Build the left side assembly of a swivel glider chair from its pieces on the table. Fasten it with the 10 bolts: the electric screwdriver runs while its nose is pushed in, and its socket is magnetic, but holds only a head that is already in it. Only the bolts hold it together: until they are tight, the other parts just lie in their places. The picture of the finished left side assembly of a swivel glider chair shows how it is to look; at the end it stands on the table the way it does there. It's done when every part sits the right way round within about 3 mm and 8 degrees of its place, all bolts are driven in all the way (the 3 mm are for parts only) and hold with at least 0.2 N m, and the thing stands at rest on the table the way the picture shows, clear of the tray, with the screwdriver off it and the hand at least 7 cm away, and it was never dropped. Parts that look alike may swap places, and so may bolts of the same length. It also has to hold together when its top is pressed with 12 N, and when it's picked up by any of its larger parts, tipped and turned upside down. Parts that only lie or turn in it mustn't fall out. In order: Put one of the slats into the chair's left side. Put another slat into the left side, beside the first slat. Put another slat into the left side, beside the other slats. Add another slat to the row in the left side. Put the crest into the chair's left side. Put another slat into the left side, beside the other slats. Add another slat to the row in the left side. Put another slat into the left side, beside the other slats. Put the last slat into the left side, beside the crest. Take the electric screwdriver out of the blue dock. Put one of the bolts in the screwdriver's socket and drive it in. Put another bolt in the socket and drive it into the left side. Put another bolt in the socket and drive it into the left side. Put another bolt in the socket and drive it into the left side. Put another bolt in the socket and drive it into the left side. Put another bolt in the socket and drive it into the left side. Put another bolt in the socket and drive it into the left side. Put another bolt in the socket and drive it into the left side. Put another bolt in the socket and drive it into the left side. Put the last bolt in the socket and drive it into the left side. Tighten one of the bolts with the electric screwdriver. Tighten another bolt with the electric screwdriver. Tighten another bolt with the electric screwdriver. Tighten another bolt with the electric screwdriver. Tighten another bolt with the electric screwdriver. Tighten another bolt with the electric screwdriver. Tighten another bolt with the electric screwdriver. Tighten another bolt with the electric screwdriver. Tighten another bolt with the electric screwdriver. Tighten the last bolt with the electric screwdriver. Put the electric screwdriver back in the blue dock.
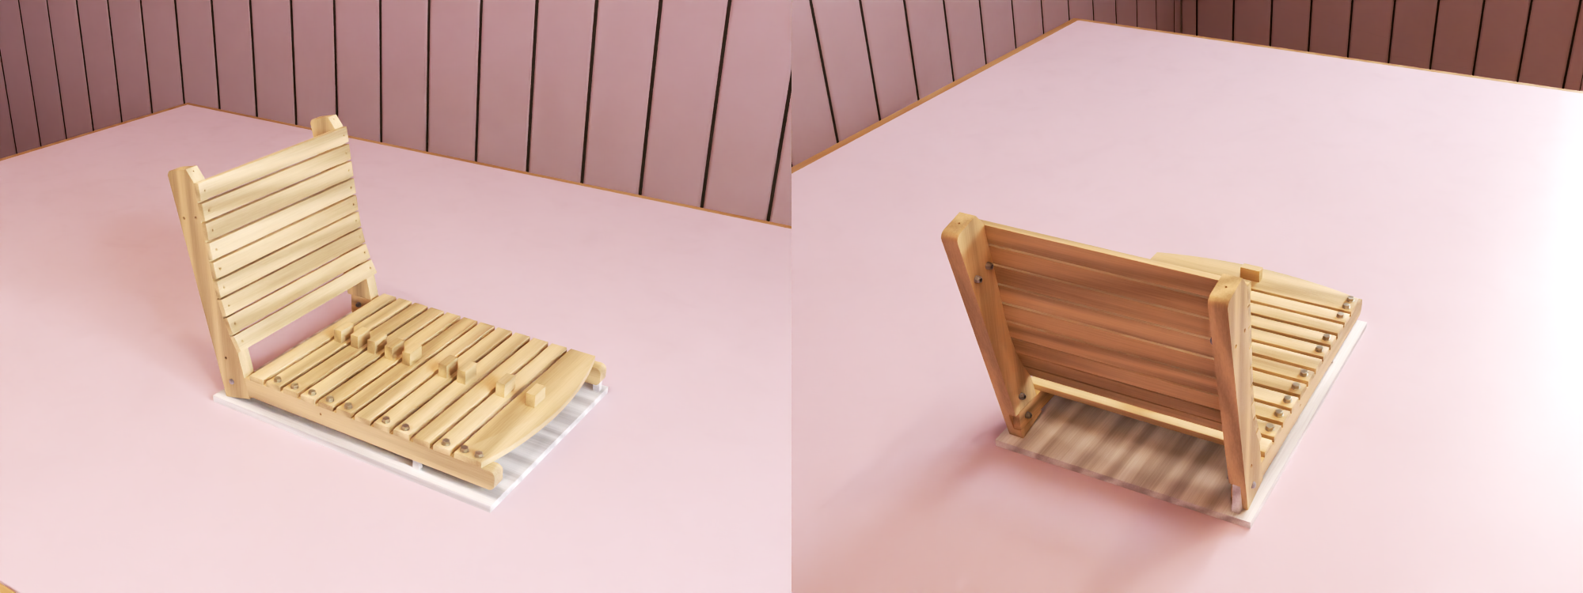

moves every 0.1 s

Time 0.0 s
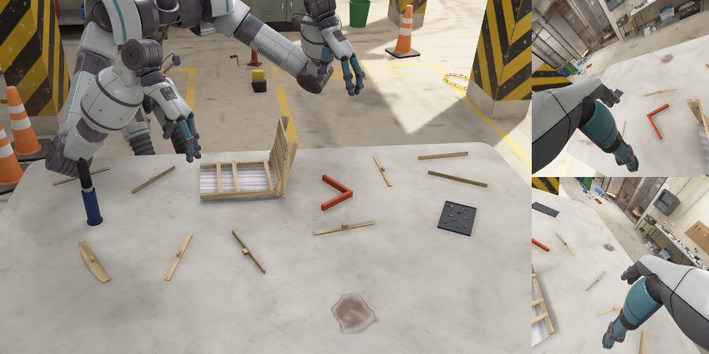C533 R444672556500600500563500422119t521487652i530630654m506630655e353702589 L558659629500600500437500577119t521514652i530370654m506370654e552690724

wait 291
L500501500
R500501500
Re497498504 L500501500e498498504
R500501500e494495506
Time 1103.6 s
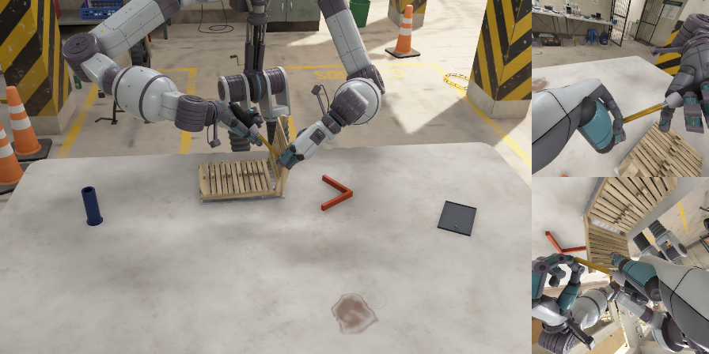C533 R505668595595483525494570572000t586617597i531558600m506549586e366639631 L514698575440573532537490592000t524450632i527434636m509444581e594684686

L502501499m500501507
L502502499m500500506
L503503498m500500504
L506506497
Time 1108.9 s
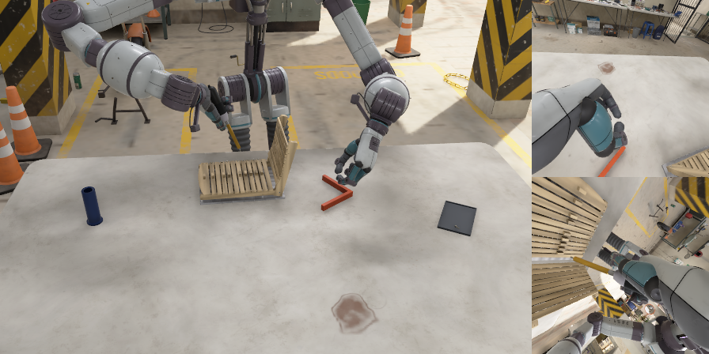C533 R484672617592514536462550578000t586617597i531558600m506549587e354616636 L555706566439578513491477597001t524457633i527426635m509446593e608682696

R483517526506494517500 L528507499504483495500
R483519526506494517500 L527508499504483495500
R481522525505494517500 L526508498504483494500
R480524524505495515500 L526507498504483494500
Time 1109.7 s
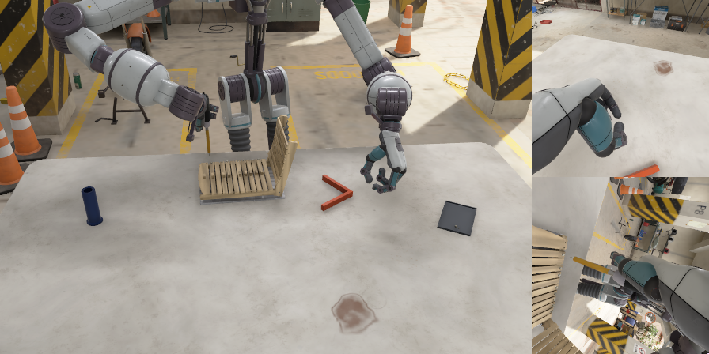C533 R467692639575542552438517576000t586617597i531558600m506549587e354618637 L581713563451587492438471573001t524457633i527426635m509446593e610683699

R494517505 L526506496505483494500
R497513501 L526506495504483494500
R499508500 L526507496504483494500
R500504500 L527508497505483495500
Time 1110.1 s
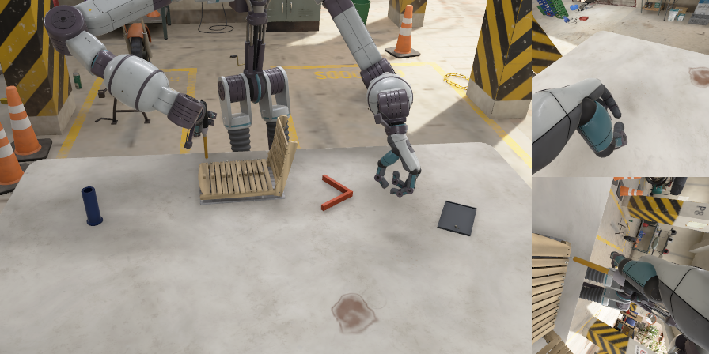C533 R466698640574542552437516576000t586617597i531558600m506549587e354620638 L592715561459590486421472555001t524457633i527426635m509446593e608682696

R500502500 L528507497505483495500e498495488
L528507497504483494500
L529507497504482494500
L529507497505482494500
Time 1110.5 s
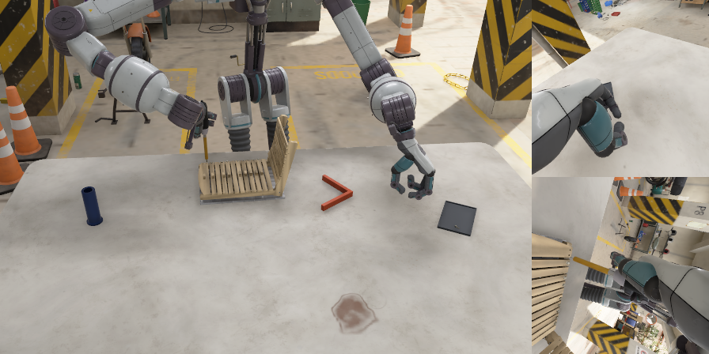C533 R466699640574543552437516576000t586617597i531558600m506549587e354621638 L607719560471594482407476528001t524457633i527426635m509446593e607681691

L528506496505483494500
L529507495505483495500
L531509495505483495500
L532510495505482494500e496486477
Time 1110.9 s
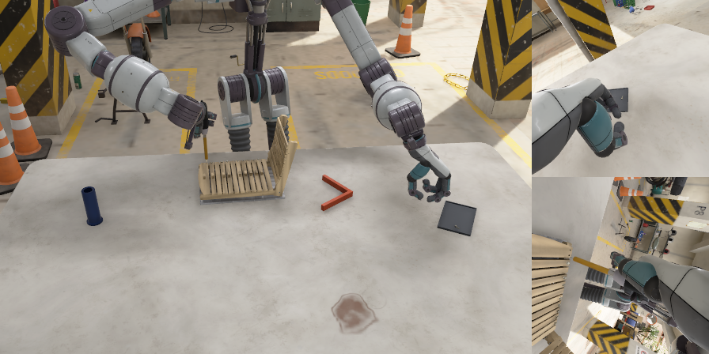C533 R465699640574543552437516576000t586617597i531558600m506549587e354621638 L621722558482597483402482501001t524457633i527426635m509446593e604677683

L532510495505482494500
L534511496504483494500
L534514495504484495500
L532516495504487496500
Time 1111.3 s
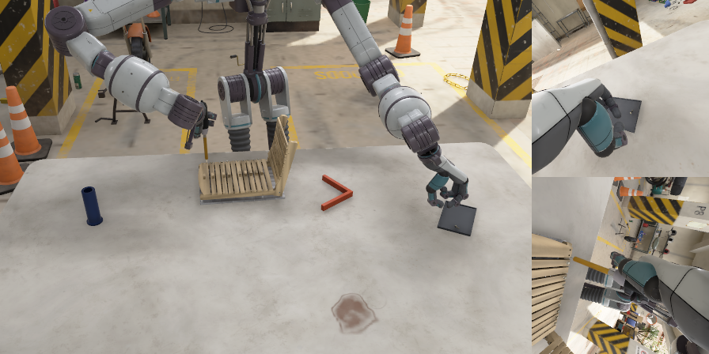C533 R466699640574543552437516576000t586617597i531558600m506549587e354621638 L636728556493599486404490475001t524457633i527426635m509446593e602670672

L526517495502492497500
L518518497501496498500
R500500501 L508517499
L501512499
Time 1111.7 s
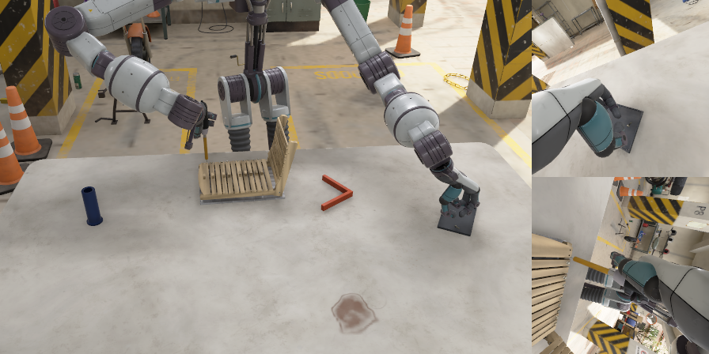C533 R466699640574543552437516576000t586617597i531558600m506549587e354621638 L644735555496599488406492467001t524457633i527426635m509446593e599665666

L499507500500500499500
hold
hold
hold
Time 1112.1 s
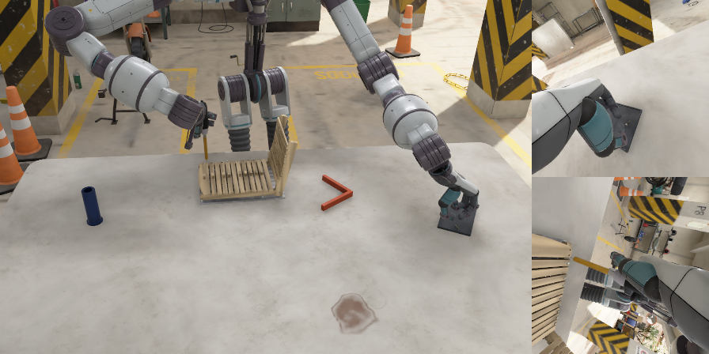C533 R466699640574543552437516576000t586617597i531558600m506549587e354621638 L644737555497599488406493467001t524457633i527426635m509446593e599665665

hold
hold
hold
hold
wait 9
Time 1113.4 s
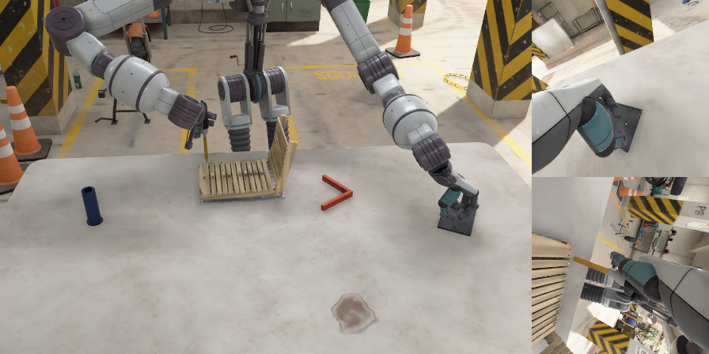C533 R466699640574543552437516576000t586617597i531558600m506549587e354621638 L644737555497599488406493467001t524457633i527426635m509446593e599665665

hold
hold
hold
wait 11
R499501500
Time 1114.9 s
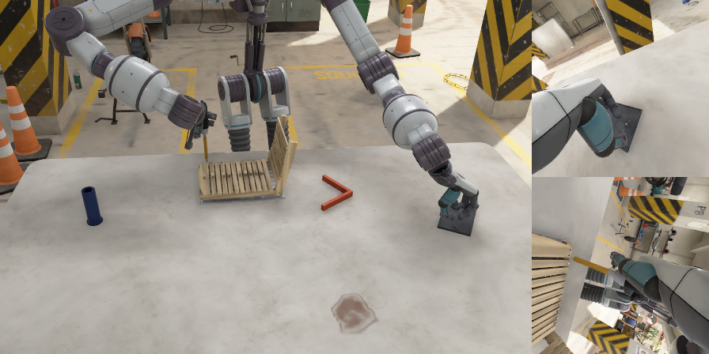C533 R466699640574543552437516576000t586617597i531558600m506549587e354621638 L644737555497599488406493467001t524457633i527426635m509446593e599665665

R499502501
R499502501
R499502501
hold
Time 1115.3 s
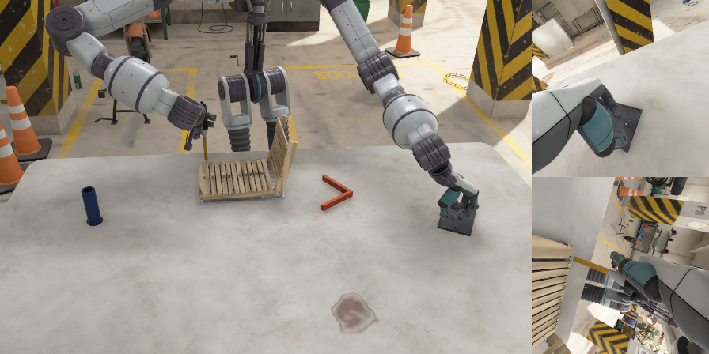C533 R465700641574543552437516576000t586617597i531558600m506549587e354621638 L644737555497599488406493467001t524457633i527426635m509446593e599665665

R500501501
hold
R500500500
R500500499
hold
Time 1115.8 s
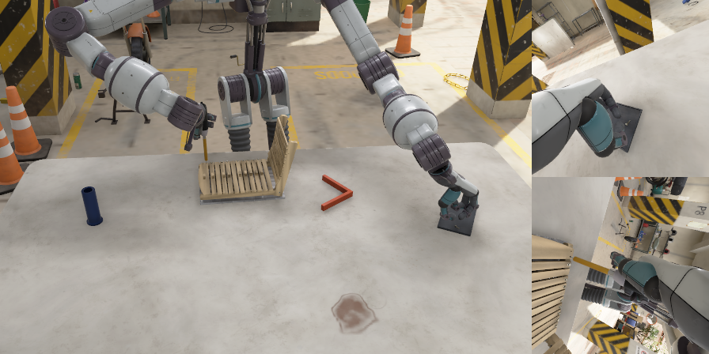C533 R465701641574543552437516576000t586617597i531558600m506549587e354621638 L644737555497599488406493467001t524457633i527426635m509446593e599665665

hold
R500499500
R499499501
hold
hold
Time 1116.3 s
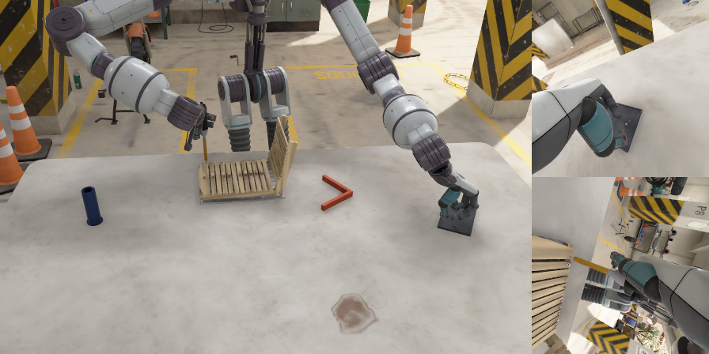C533 R465701641574543552437516576000t586617597i531558600m506549587e354621638 L644737555497599488406493467001t524457633i527426635m509446593e599665665

R500499499
hold
hold
R501500500
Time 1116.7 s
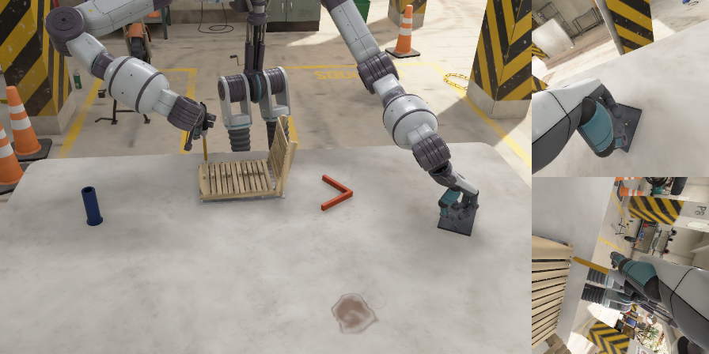C533 R465701641574543552437516576000t586617597i531558600m506549587e354621638 L644737555497599488406493467001t524457633i527426635m509446593e599665665

hold
hold
R499500500
hold
R499501500
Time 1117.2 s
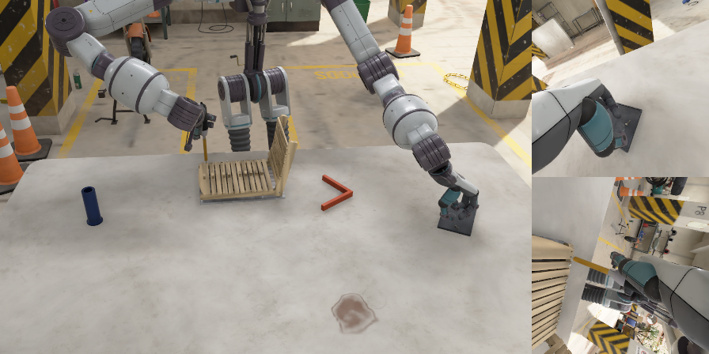C533 R465701641574543552437516576000t586617597i531558600m506549587e354621638 L644737555497599488406493467001t524457633i527426635m509446593e599665665

hold
hold
hold
hold
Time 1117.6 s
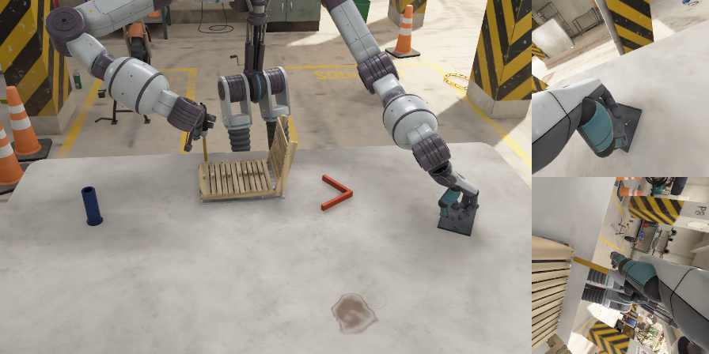C533 R465701641574543552437516576000t586617597i531558600m506549587e354621638 L644737555497599488406493467001t524457633i527426635m509446593e599665665

hold
hold
hold
hold
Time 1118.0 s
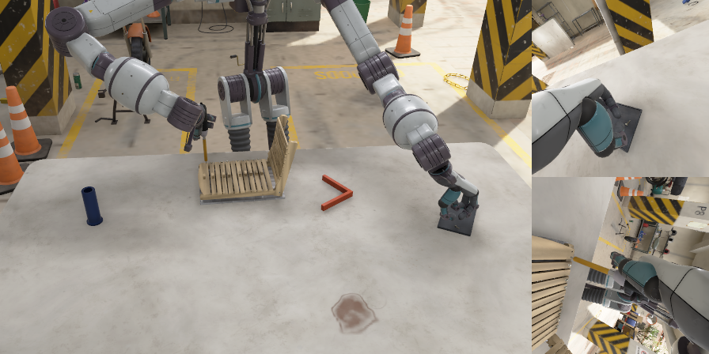C533 R465701641574543552437516576000t586617597i531558600m506549587e354621638 L644737555497599488406493467001t524457633i527426635m509446593e599665665

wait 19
R500500500
hold
R501501500
R502501500
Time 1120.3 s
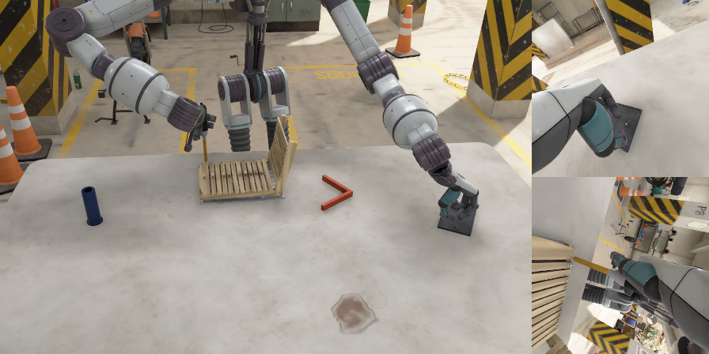C533 R465701641574543552437516576000t586617597i531558600m506549587e354622638 L644737555497599488406493467001t524457633i527426635m509446593e599665665

R501501500
R500501500
R499501500
R499501499
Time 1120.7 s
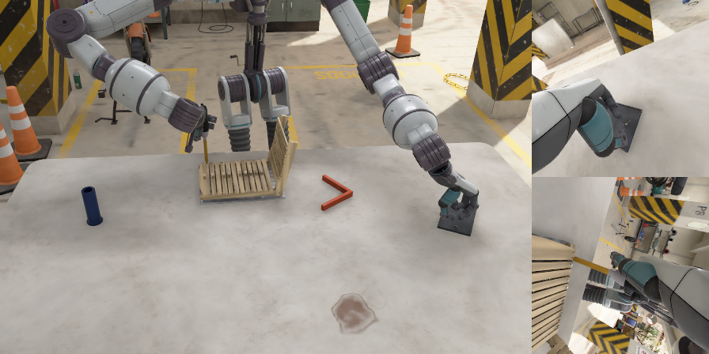C533 R465702641574543552437516576000t586617597i531558600m506549587e354622638 L644737555497599488406493467001t524457633i527426635m509446593e599665665

R500500499
R502500500
hold
R499500500
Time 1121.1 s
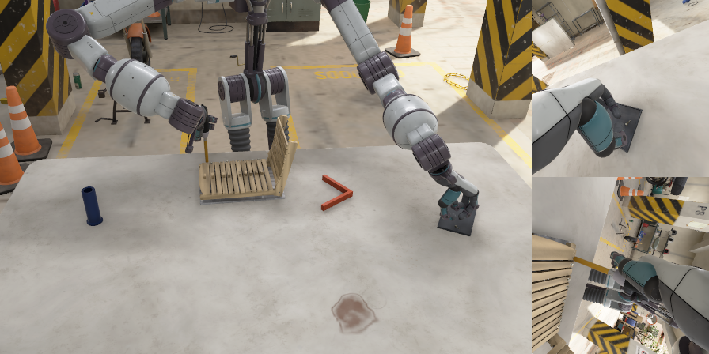C533 R466702641574542552437516576000t586617597i531558600m506549587e355623638 L644737555497599488406493467001t524457633i527426635m509446593e599665665

hold
R501500500
hold
R500500500
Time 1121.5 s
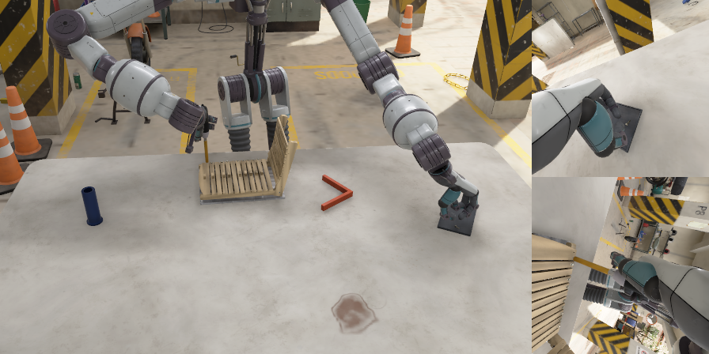C533 R466703641574543552437516576000t586617597i531558600m506549587e355623638 L644737555497599488406493467001t524457633i527426635m509446593e599665665

hold
hold
R500500500
hold
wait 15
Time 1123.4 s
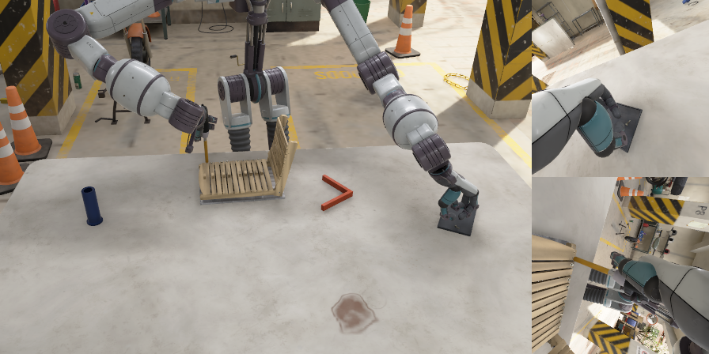C533 R466703641574543552437516576000t586617597i531558600m506549586e355623638 L644737555497599488406493467001t524457633i527426635m509446593e599665665

hold
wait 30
R500501500 L500501499
R500502500 L501502497500501500500
R500503500 L502504494500502500500
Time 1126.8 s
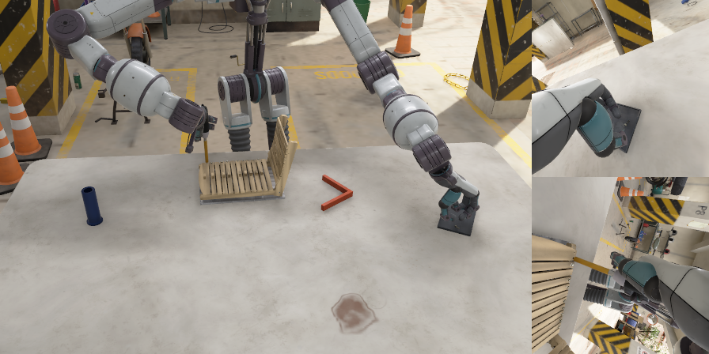C533 R466703641574543552437516576000t586617597i531558600m506549586e355623638 L644737554497599488406493468001t524457633i527426635m509446593e598665665

R500504500 L502505493
R500504499 L502506493
R499504499500500500500 L501506495
R499503500 L500506497
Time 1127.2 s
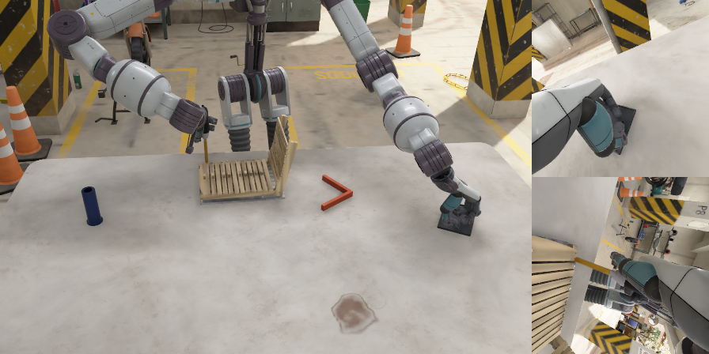C533 R466704641573544552437516576000t585617597i531558600m506549586e355624638 L645740551497599488405493469001t524457633i527426635m509446593e597662661

Rm501502494 L500506498
L500505498
L500504499
R500503500 L500504499
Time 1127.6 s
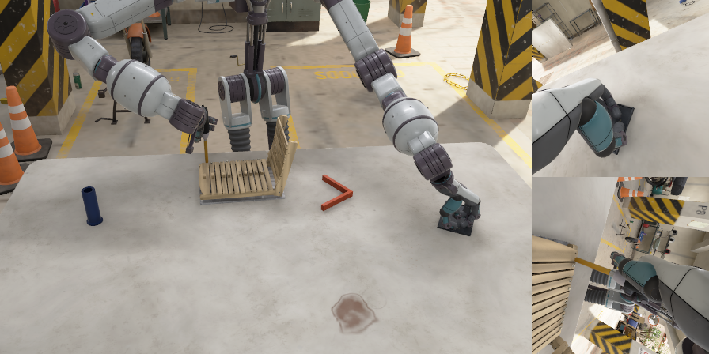C533 R466704641573544552437516576000t585617597i531558600m506549586e355624638 L645742551497599488405493469001t524457633i527426635m509446593e595661659

hold
hold
Lt501498500
Lt500495500i500503500
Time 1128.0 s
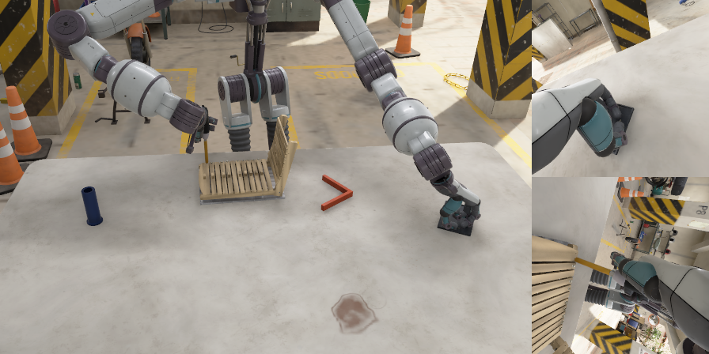C533 R466704641573544551437516576000t585617597i531558600m506549586e355624638 L645743551497599487405493469000t524456633i527426635m509446593e595661659

L500502500t500494500i500504500
Li500504501
Lt500497500i500504501
Lt500497500i500504501
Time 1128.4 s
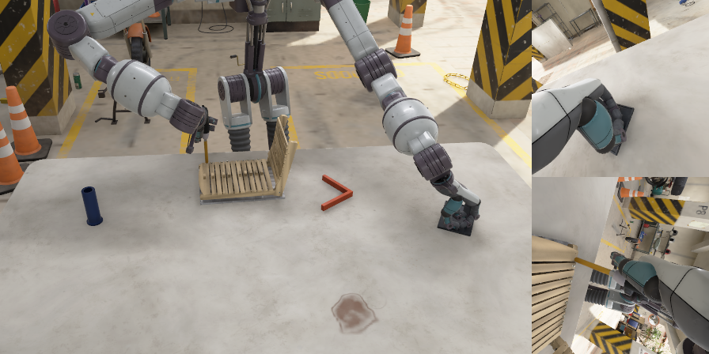C533 R466704641573544551437516576000t585617597i531558600m506549586e355624638 L645743551497599487405493469000t524451633i527432635m509446593e595661659

Lt500501500i500499500
Lt500498499i500502500m500500499
Lt501496498i501504499m500500496
Lt501495497i501505498
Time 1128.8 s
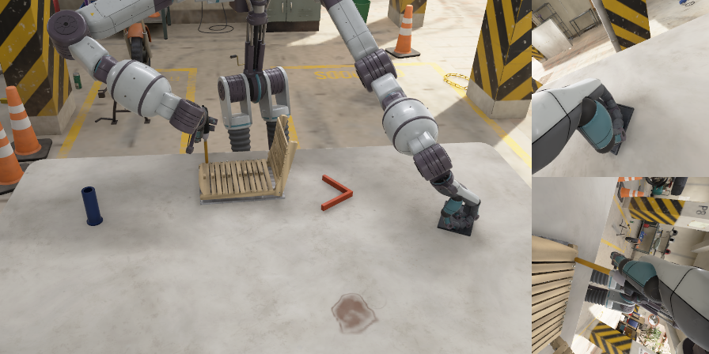C533 R466704641573544552437516576000t585617597i531558600m506549586e355624638 L645743551497599487405493469000t524450633i528434635m509446591e595661659

Lt501496498m500500496
L500500500m500500496
L500498500i500502499m500500496
L500496500t500497499m500500496
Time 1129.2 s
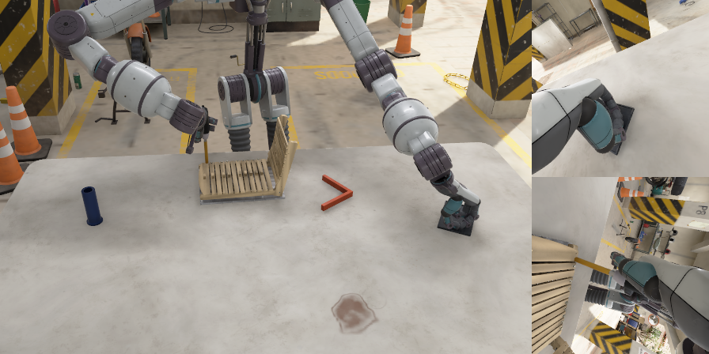C533 R466704641573544552437516576000t585617597i531558600m506549586e355624638 L645742551497599488405493469000t524450633i528434635m509446585e595661659

L500493500
R499501500 L500492500
L499491499
L500490499
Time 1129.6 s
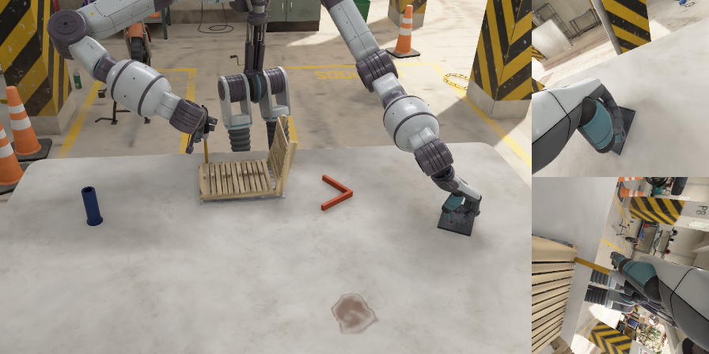C533 R466704641574544552437516576000t585617597i531558600m506549586e355624638 L645738551497599487405493469000t524449633i528434635m509446583e596662660

L501491500
L501494501m500500501
hold
hold
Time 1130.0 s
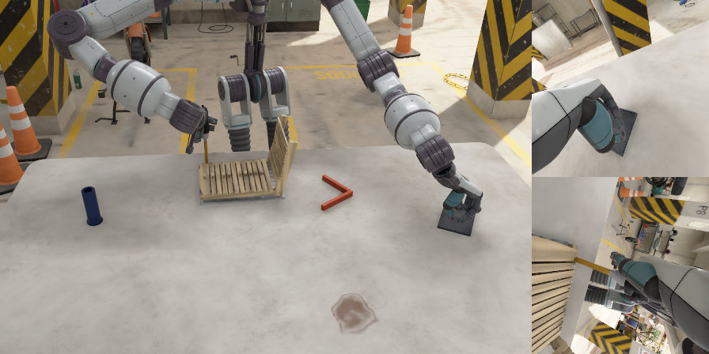C533 R466704641574544552437516576000t586617597i531558600m506549586e355624638 L646736551497599488405493469000t524449633i528433635m509446584e598662661

hold
hold
hold
hold
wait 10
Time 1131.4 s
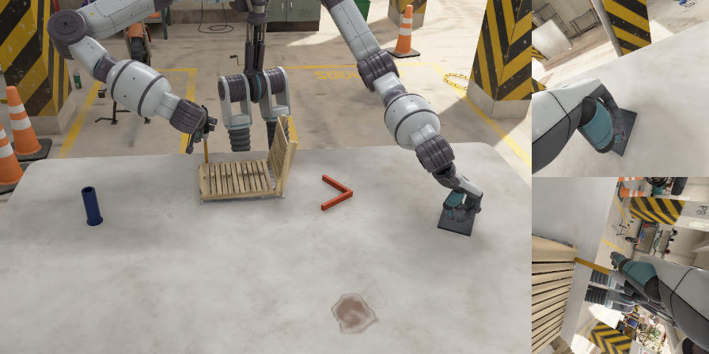C533 R466704641574544552437516576000t586617597i531558600m506549586e355624638 L646736551497599488405493469000t524449633i528433635m509446584e597662661

hold
hold
hold
hold
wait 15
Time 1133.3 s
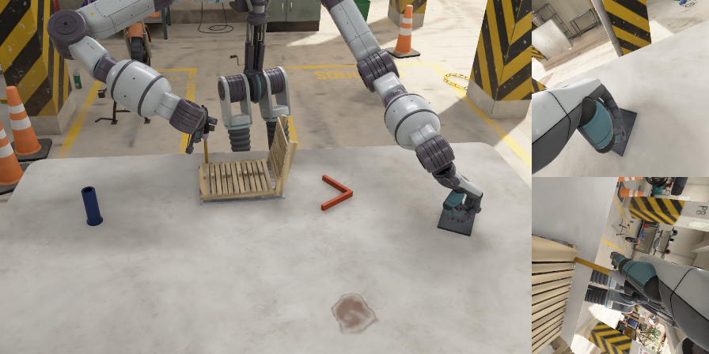C533 R466704641574544552437516576000t586617597i531558600m506549586e355624638 L646736551497599488405493469000t524449633i528433635m509446584e597662661

hold
hold
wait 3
Lt501498499
hold
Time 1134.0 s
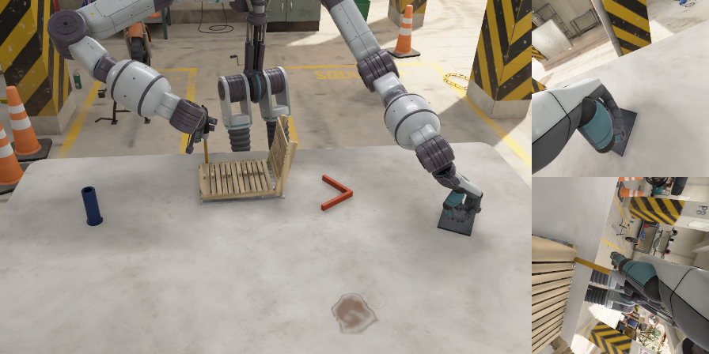C533 R466704641574544552437516576000t586617597i531558600m506549586e355624638 L646736551497599488405493469000t524449633i528433635m509446584e597662661

hold
hold
hold
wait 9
L499499500500501500500
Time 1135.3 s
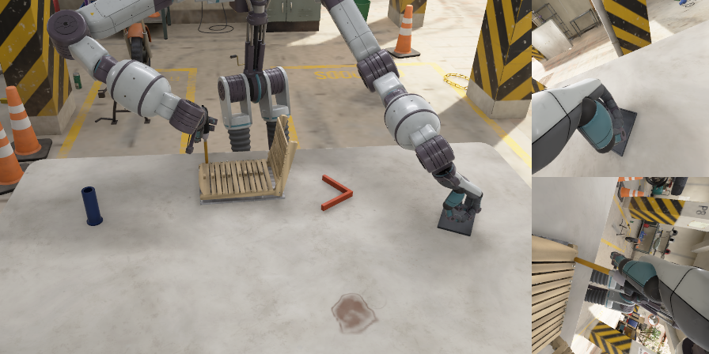C533 R466704641574544552437516576000t586617597i531558600m506549586e355624638 L646736551497599488405493469000t524449633i528433635m509446584e597662661

R500500499 L492493501501504501500
R500498499501500499500 L484487502503508501500e507506511
R496497498502500496500 L476485504505512501500
R491496495504500491500 L472486505506515502500t500498499
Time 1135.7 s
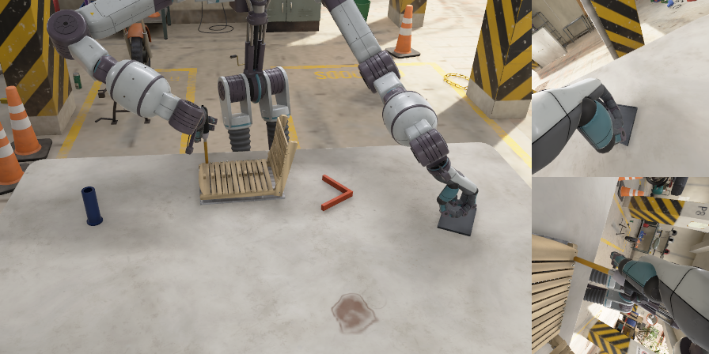C533 R466703641574543552437516576000t586617597i531558600m507549586e354623638 L641732552496599491403494477000t524449633i528433635m509446584e600665666

R486495493505500488500 L470488506506517502500
R484496493506500486500 L470488505507517502500
R483497492507500485500 L472488505507517501500
R481498492507500485500 L473490505507517501500
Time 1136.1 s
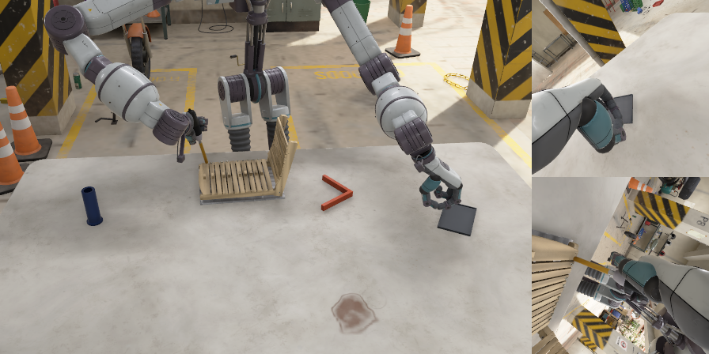C533 R459700638581521555441522578000t586617597i531558600m507549586e353620640 L627726555493600503400493504000t524449633i528433635m509446584e602669671

R481500492506500485500 L473493506507517501500
R483501492506500486500 L474492505507518500500
R488500494504500491500 L475492505507518500500e506499503
R494497497 L476491504507517499500
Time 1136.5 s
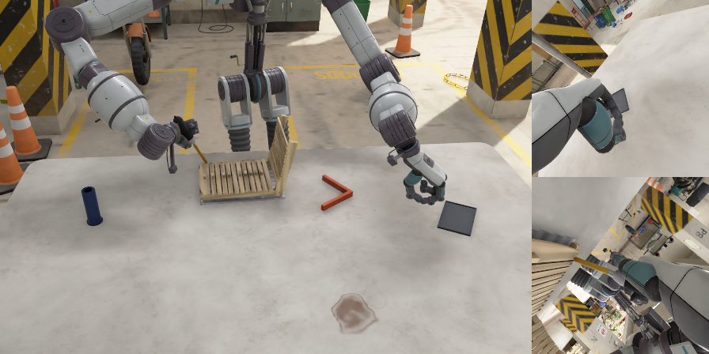C533 R452699635583501556446526580000t586617597i531558600m507549586e352622641 L615722558496599514405492529000t524449633i528433635m509446584e603670674

R497493499 L478490503507517499500
R498489499 L478492504507517499500
R499482498501500501500 L478492504506517498500
R502476496502501502500 L477492504506517498500
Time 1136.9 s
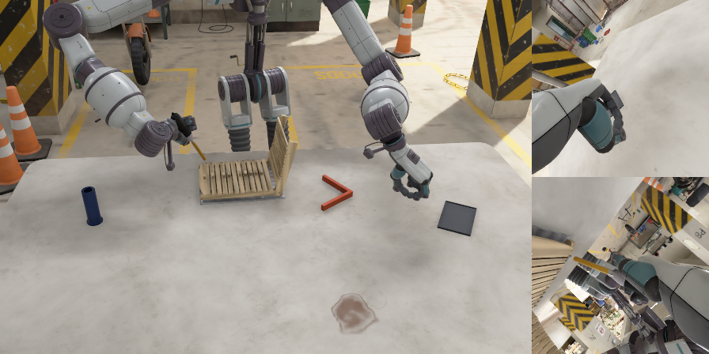C533 R451694634583500556446526580000t586617597i531558600m507549586e351618641 L606718560505597524415491552000t524449633i528433635m509446584e605669674

R510470489503504504500 L478493505506516498500
R519467481505507506500 L479493506506516497500
R527467474507509508500 L479493506505517497500e507497501
R532470472507509508500 L478494505505517496500
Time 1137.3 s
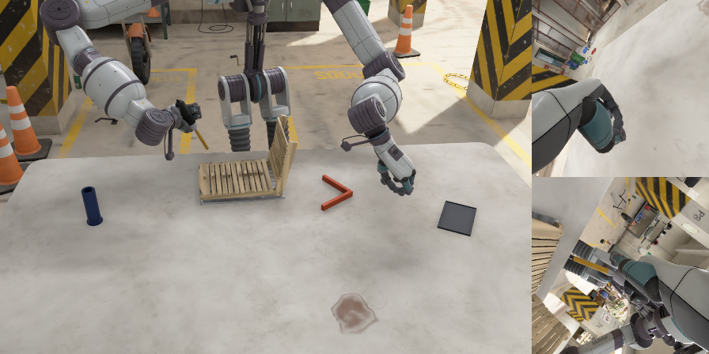C533 R459681626588504548452515586000t586617597i531558600m507549586e351614639 L597715563517594529430490571000t524449633i528433635m509446584e607669675

R533472470507510508500e508510491 L479494505505517496500
R531472468508511509500 L480494504505517496500
R530474466509511509500 L482494504504517496500
R531477465509511509500 L481494505504517496500
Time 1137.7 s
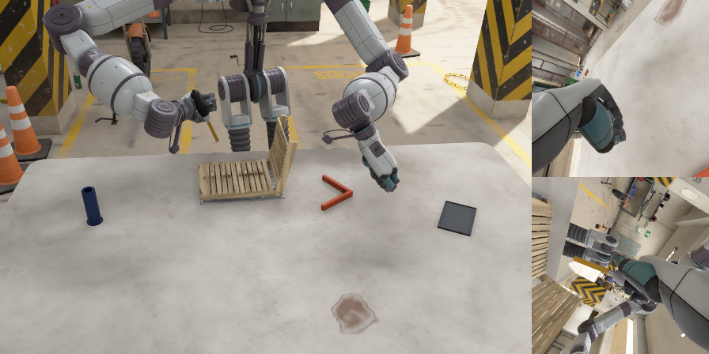C533 R473669611593511536464499593000t586617597i531558600m507549586e355620635 L588712565531590529450489586000t524449633i528433635m509446584e609668675

R533479465509512510500 L480493506504517495500
R535480466509513510500 L479493505503517495500
R535481466509513510500e515510486 L479494505502516495500e506493500
R535482466509513510500 L480495506503516495500
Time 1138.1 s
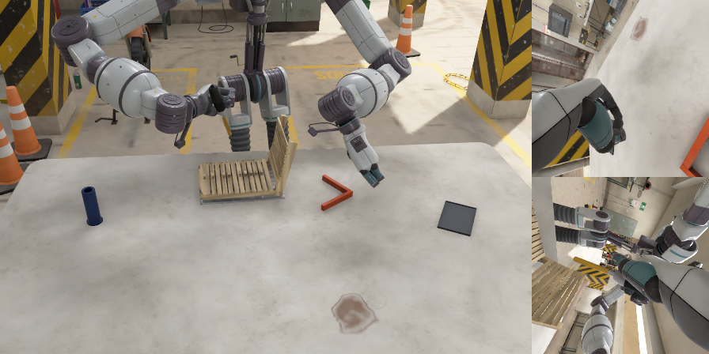C533 R488661596595522522482481597000t586617597i531558600m507549586e362627629 L580709567545586523473489596000t524449633i528434635m509446584e611666676

R534483463508513510500 L480493506502517494500
R533487462509513511500 L478496507502517494500
R533488461509513511500 L479494506501517494500
R534488460508513511500 L480492505501517494500
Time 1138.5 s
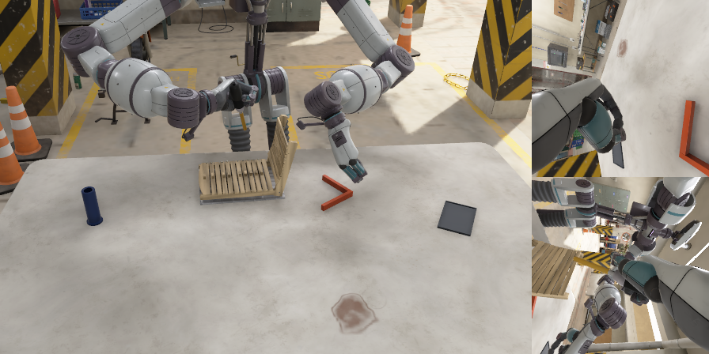C533 R502655579593535509503467594000t586617597i531558600m507549586e371632621 L571706569559580512497488599000t524449633i528434635m509446584e614664676

R534490460508513510500 L480493506501517495500
R533492460508513510500 L480494508501516495500
R532494461507512510500 L480493508500516494500e509493500
R531493463506510508500 L480492507499517494500
